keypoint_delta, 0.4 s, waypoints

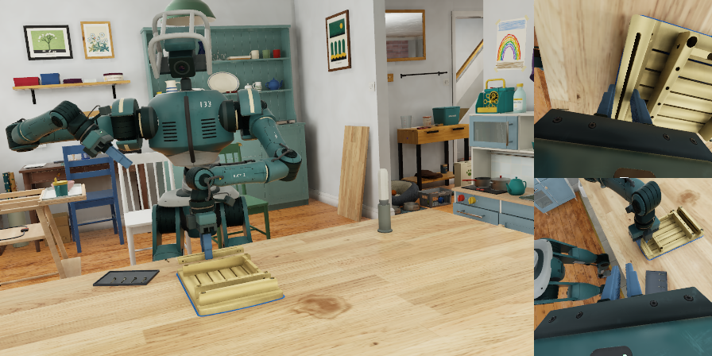R -407 145 1325, 70 71 8, 12 0 -99, 12. L -197 403 1260, 0 100 0, 35 0 -94, 27. Base. Camera 447, -1 16 99, 100 8 0

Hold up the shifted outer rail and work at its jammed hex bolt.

R500500500 L500459499490499524508499475 B500500500
